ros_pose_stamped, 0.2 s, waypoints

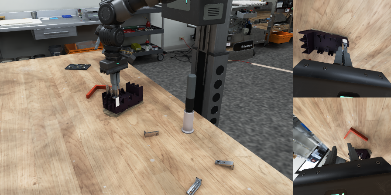R 532 -139 188, 55 44 -71, -81 9 -57, 34. L 590 253 132, 0 0 -100, 93 37 0, 4. Base. Camera 889 1140 540, -40 -80 -44, -89 45 -1
right_pose: {position: {x: 0.5317, y: -0.1391, z: 0.1876}, orientation: {x: -0.672, y: 0.634, z: -0.052, w: 0.378}}
right_gripper: {position: 0.0342}
left_pose: {position: {x: 0.5895, y: 0.2528, z: 0.1321}, orientation: {x: -0.560, y: -0.828, z: 0.001, w: 0.002}}
left_gripper: {position: 0.0039}
base: {forward: 0.0000, left: 0.0000, turn_left: 0.000}

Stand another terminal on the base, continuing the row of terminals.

right_pose: {position: {x: 0.5317, y: -0.1391, z: 0.1877}, orientation: {x: -0.672, y: 0.634, z: -0.052, w: 0.378}}
left_pose: {position: {x: 0.5884, y: 0.2511, z: 0.1264}, orientation: {x: -0.560, y: -0.828, z: 0.001, w: 0.002}}
left_gripper: {position: 0.0000}
